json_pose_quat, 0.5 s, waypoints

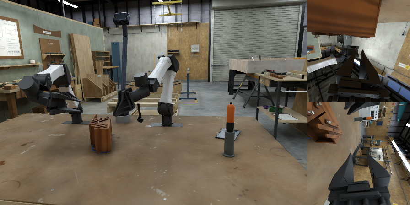R 498 -25 220, 3 97 -26, -12 26 96, 40. L 394 102 156, 66 -70 -26, 74 67 10, 17. Camera 1331 450 419, -96 -17 -21, -17 99 -3
{"right": {"position": [0.498, -0.025, 0.220], "rotation": [0.049, -0.041, 0.792, 0.607], "gripper": 0.040}, "left": {"position": [0.394, 0.102, 0.156], "rotation": [0.571, 0.350, 0.712, -0.211], "gripper": 0.017}}

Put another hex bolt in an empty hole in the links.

{"right": {"rotation": [0.048, -0.041, 0.793, 0.606]}, "left": {"position": [0.334, 0.254, 0.132], "rotation": [0.477, 0.215, 0.849, -0.067], "gripper": 0.011}}
